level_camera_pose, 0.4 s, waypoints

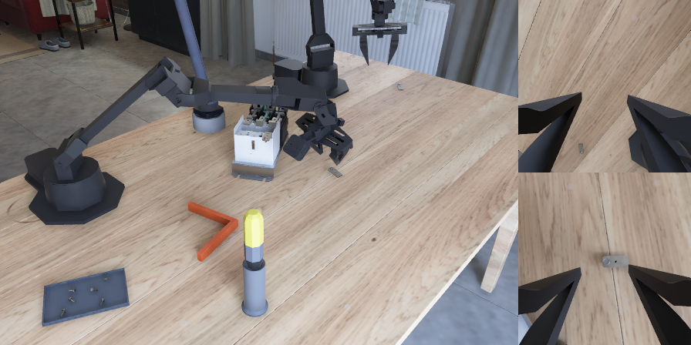R 169 611 1024, 21 92 32, 65 12 -75, 55. L 344 472 1336, 7 99 -11, -97 10 23, 53. Camera 664, 0 54 84, 100 1 0
R542653506521592532565512425055 L586618584507599489403510523053

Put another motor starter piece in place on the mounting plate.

R545651504525592531563510423053 L586618584507599491403509523053
